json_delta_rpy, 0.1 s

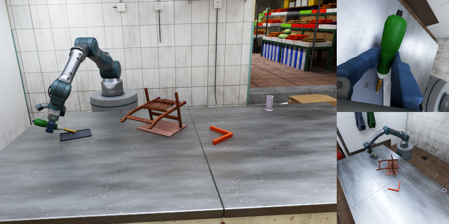R 641 -219 53, -37 -45 -82, -90 -5 44, 25. Base. Camera 1924 324 534, -95 3 -32, 5 100 -3

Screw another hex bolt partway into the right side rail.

{"arm": {"position": {"x": -1.1, "y": 2.8, "z": -0.2}, "grip": 0.00}}
